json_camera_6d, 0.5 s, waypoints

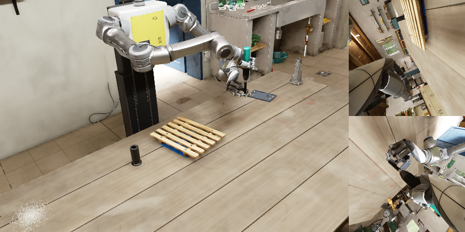R 396 -226 1435, 97 24 1, -1 0 100, 0, tips 25 82 120, 25 78 92, 6 49 79, -12 46 77. L 349 -107 1529, 63 57 -52, 77 -34 54, 0, tips 19 -45 122, 20 -57 124, 7 -49 68, -11 -46 60. Base. Camera 876, -7 -86 -50
{"right": {"position": [0.396, -0.226, 1.435], "rotation": [-0.245, 0.970, 0.003, -0.007, -0.004, 1.000], "gripper": 0.000, "thumb": [0.025, 0.082, 0.120], "index": [0.025, 0.078, 0.092], "middle": [0.006, 0.049, 0.079], "ring": [-0.012, 0.046, 0.077]}, "left": {"position": [0.349, -0.107, 1.529], "rotation": [-0.132, 0.744, 0.655, 0.765, -0.344, 0.544], "gripper": 0.000, "thumb": [0.019, -0.045, 0.122], "index": [0.020, -0.057, 0.124], "middle": [0.007, -0.049, 0.068], "ring": [-0.011, -0.046, 0.060]}, "base": [0.000, 0.000, 0.000]}

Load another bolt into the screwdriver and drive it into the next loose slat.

{"right": {"position": [0.398, -0.229, 1.440], "rotation": [-0.198, 0.980, -0.018, -0.105, -0.003, 0.994], "gripper": 0.000, "thumb": [0.028, 0.096, 0.109], "index": [0.025, 0.075, 0.090], "middle": [0.005, 0.049, 0.075], "ring": [-0.012, 0.047, 0.073]}, "left": {"position": [0.349, -0.107, 1.528], "rotation": [-0.131, 0.744, 0.655, 0.765, -0.344, 0.544], "gripper": 0.000, "thumb": [0.024, -0.055, 0.118], "index": [0.021, -0.050, 0.119], "middle": [0.007, -0.049, 0.068], "ring": [-0.011, -0.046, 0.060]}, "base": [0.000, 0.000, 0.000]}
